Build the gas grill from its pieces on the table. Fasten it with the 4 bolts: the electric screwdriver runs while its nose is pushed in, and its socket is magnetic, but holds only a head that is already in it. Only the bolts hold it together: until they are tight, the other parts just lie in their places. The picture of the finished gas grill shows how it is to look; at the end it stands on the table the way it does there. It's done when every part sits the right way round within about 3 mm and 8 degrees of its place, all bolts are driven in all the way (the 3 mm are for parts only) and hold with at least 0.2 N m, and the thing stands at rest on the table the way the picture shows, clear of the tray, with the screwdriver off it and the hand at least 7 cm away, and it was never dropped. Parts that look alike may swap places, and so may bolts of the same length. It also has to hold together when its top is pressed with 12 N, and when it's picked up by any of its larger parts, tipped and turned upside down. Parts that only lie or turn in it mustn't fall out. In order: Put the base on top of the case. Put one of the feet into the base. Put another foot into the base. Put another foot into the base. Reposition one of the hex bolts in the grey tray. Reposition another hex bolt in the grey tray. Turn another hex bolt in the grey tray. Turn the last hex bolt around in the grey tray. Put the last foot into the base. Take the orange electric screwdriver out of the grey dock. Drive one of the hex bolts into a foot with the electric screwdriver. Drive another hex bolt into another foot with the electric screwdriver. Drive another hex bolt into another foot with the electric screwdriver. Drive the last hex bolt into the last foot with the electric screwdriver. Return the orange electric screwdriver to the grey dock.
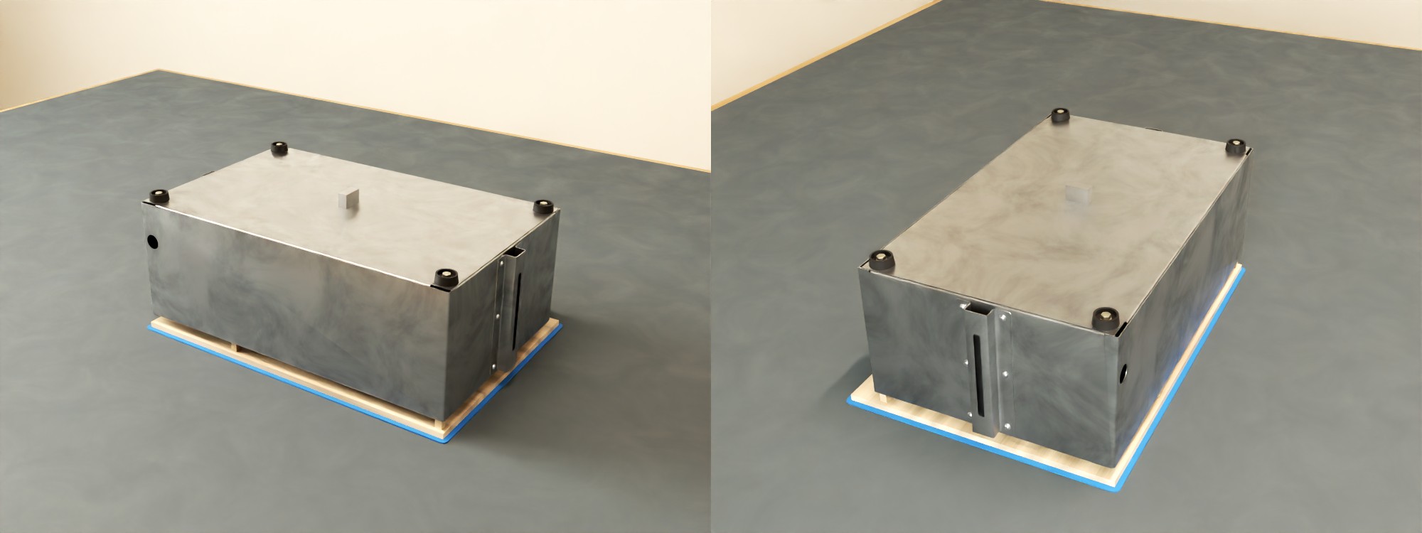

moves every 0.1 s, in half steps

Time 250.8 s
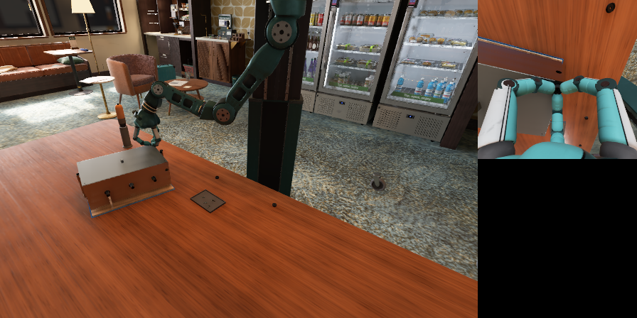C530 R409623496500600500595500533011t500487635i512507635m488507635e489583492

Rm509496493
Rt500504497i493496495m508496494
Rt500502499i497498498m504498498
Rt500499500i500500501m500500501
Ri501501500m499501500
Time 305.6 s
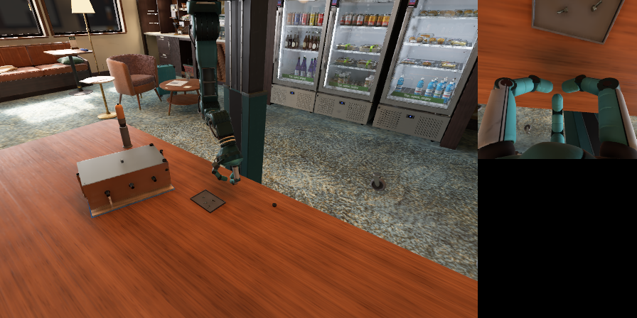C530 R497643459499600502449498586017t500483637i515508636m485508637e469598538

R586498442499476498500t500499500i501501500m499501500
R585500443499478498500
R583502444499478498500
R586504444498478497500
R586502444498478497500
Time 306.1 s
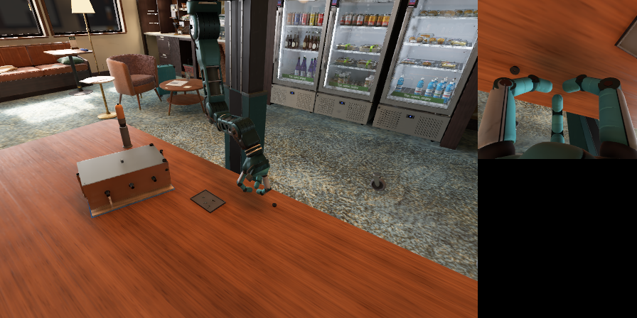C530 R521644443500600501431499573019t500482637i516509636m484509637e479593517

R586498444499476498500
R574506454499478498500
R550520470499486498500
R528528483499492498500
R511528494
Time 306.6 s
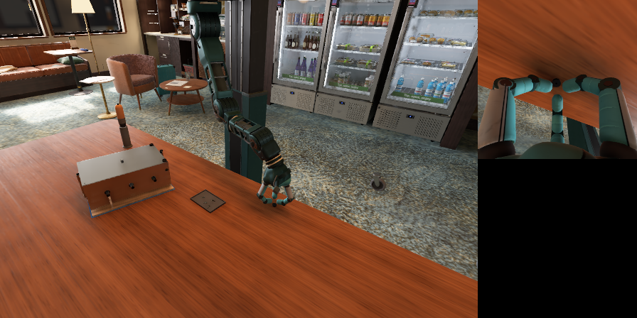C530 R536649434500600501421499562019t500482637i516509636m484509637e489585502

R500520500
hold
R497502500
hold
hold
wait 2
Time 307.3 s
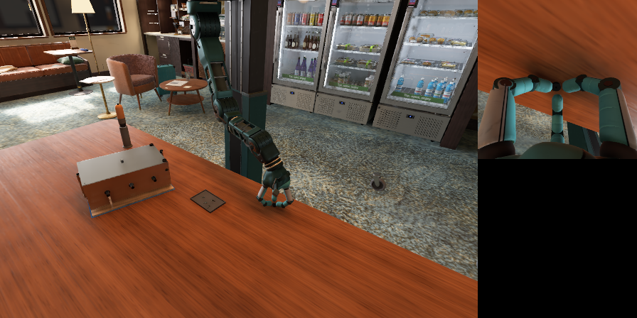C530 R535650434500600500422500562019t500482637i516509636m484509637e489585502

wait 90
R501500502
R505502503
R505506503
R503510500
R502512499
